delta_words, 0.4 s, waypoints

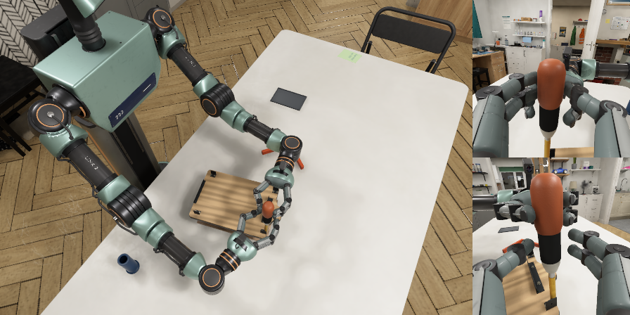R 45 880 367, 66 2 75, 75 -1 -66, 44, tips 0 -31 145, 12 30 147, -12 30 146. L 49 839 377, -37 -4 -93, -93 0 37, 27, tips 0 22 144, 12 -22 146, -12 -22 146. Base. Camera 1088, -4 83 56, 100 5 0

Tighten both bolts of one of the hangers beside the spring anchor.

R up 2 away 1 open 1t500500500i500500500m500500500 L up 5 near 1 tipaway 0 close 15t500469485i500527489m500526490 B500500500
